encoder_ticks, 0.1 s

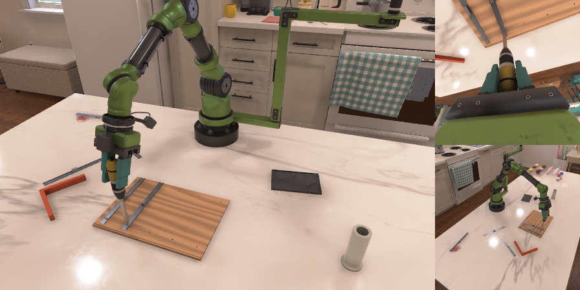R joints 15 27 11 89 -23 53 -4, 521 -68 166, 32 -6 -95, 19 98 1, 35. Camera 988 351 632, -79 -28 -54, -33 95 -1
2223,2354,2175,3061,1789,2655,1998,35

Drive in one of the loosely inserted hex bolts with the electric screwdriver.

2223,2355,2175,3062,1789,2652,1998,25
